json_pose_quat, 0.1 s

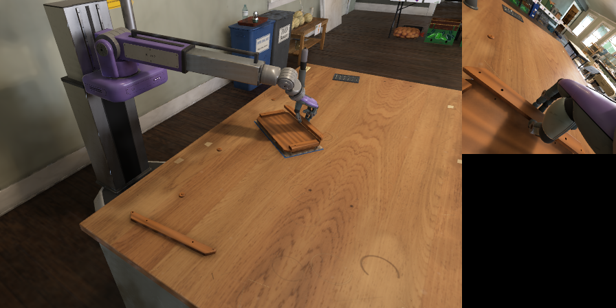R 841 286 60, -1 -1 -100, 59 81 -1, 22, tips 15 27 122, 24 64 123, 6 64 123, -8 29 65, -17 31 58. Base. Camera 1244 -839 698, -47 67 -58, 83 56 -2
{"arm": {"position": [0.841, 0.286, 0.060], "rotation": [0.002, -0.309, -0.951, 0.007], "gripper": 0.022, "thumb": [0.015, 0.027, 0.122], "index": [0.024, 0.064, 0.123], "middle": [0.006, 0.064, 0.123], "ring": [-0.008, 0.029, 0.065], "little": [-0.017, 0.031, 0.058]}, "base": [0.000, 0.000, 0.000]}

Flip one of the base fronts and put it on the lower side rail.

{"arm": {"position": [0.841, 0.287, 0.054], "rotation": [0.011, -0.313, -0.949, 0.040], "gripper": 0.007, "thumb": [0.016, 0.036, 0.120], "index": [0.023, 0.060, 0.122], "middle": [0.006, 0.061, 0.122], "ring": [-0.008, 0.029, 0.064], "little": [-0.016, 0.030, 0.059]}}
